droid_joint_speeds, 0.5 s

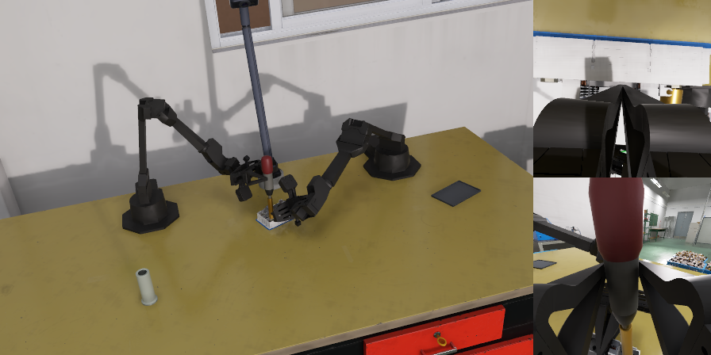R joints 81 10 133 49 -67 149, 265 -58 181, 79 61 5, 60 -79 8, 31. L joints 50 57 54 58 95 -118, 252 -29 40, -83 -33 -45, 37 -93 1, 0. Camera 1875 -343 1095, -86 15 -49, 23 97 -10

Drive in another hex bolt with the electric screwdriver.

[0.00, 0.00, 0.00, 0.01, 0.00, 0.00, 0.68, 0.00, 0.00, 0.00, 0.00, 0.00, 0.00, 1.00]
